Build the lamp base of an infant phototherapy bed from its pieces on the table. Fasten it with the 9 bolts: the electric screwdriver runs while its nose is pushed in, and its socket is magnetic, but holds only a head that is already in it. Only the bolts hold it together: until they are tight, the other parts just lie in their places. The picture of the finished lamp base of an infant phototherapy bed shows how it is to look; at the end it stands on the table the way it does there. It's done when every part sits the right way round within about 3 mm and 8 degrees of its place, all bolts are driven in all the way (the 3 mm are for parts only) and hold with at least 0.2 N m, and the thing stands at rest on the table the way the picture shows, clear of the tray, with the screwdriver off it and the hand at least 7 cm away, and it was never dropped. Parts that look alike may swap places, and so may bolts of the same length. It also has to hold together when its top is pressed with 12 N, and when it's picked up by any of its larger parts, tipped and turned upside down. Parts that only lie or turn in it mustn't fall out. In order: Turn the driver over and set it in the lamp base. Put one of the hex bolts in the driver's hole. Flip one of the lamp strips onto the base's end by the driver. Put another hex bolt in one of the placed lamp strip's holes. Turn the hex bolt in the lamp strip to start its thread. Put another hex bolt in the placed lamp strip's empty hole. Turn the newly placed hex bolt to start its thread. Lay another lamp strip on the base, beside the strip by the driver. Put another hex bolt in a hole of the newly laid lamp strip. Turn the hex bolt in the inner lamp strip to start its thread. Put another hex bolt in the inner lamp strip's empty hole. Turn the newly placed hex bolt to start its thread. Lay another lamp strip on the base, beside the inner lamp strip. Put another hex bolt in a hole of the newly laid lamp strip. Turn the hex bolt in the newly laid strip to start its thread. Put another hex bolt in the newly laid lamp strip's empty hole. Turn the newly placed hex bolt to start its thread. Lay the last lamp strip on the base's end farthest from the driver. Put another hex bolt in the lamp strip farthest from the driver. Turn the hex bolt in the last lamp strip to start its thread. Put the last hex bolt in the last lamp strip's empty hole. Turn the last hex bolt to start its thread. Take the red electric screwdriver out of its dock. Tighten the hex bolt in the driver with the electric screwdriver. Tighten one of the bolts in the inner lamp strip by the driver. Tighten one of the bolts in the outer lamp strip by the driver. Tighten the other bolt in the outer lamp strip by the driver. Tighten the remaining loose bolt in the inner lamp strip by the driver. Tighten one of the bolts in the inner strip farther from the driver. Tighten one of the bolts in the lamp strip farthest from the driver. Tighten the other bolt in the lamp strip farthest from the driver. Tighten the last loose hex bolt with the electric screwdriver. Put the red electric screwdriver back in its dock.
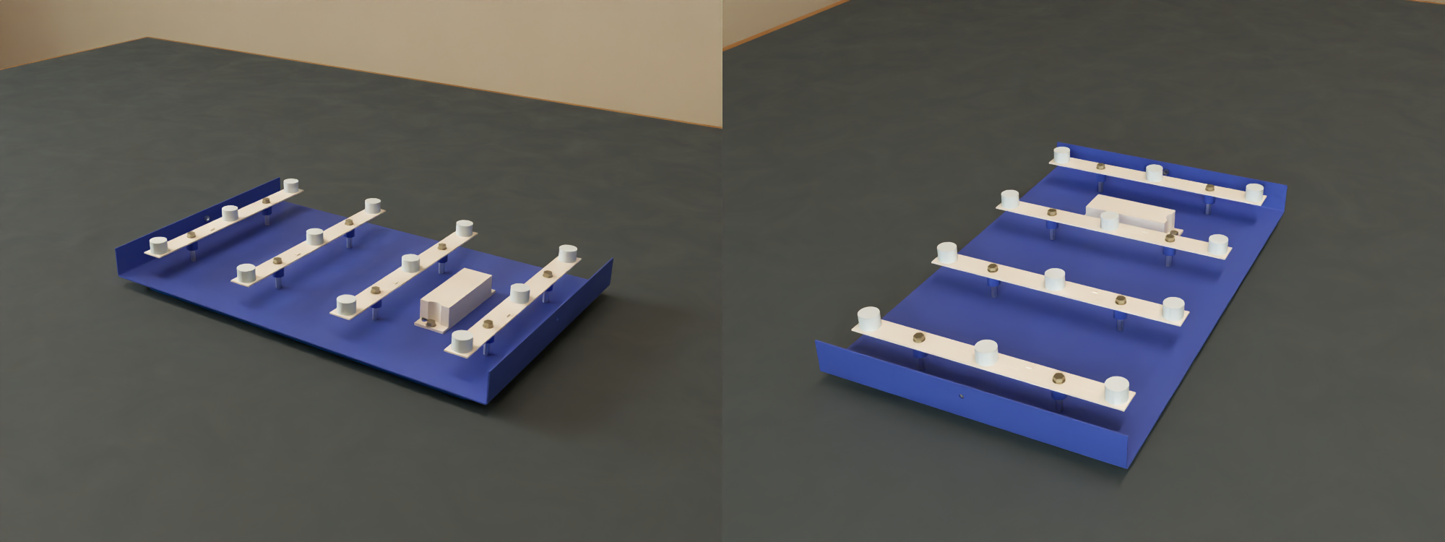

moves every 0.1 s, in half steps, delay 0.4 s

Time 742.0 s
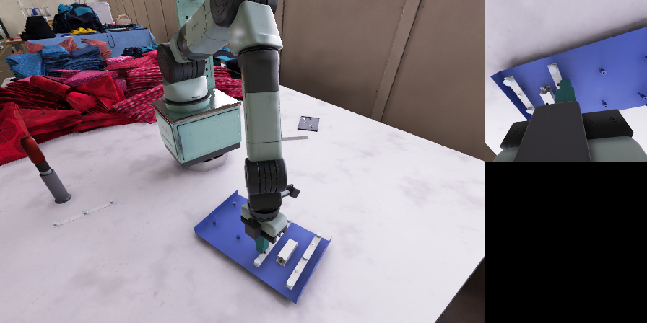C535 R510628341500600500427500568000e501501384

R500500498
hold
R500502498
hold
